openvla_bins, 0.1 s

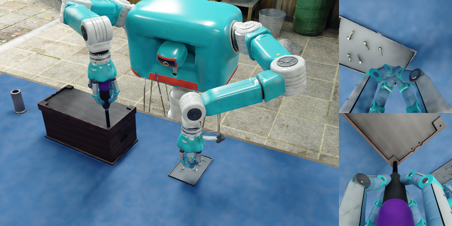R -193 -45 1092, 1 82 57, 90 24 -35, 22, tips 0 -18 122, 18 0 122, 0 17 123, -18 0 122. L 65 160 1148, 0 82 57, 65 43 -62, 0, tips 0 6 124, 6 0 124, 0 -5 123, -5 0 123. Base. Camera 837, 0 -83 -56

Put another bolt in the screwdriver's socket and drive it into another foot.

128 128 128 128 128 128 15 128 128 128 128 128 128 128 128 128 128 128 128 128 128 128 128 128 128 0 128 128 128 128 128 128 128 128 128 128 128 128 128 128 128
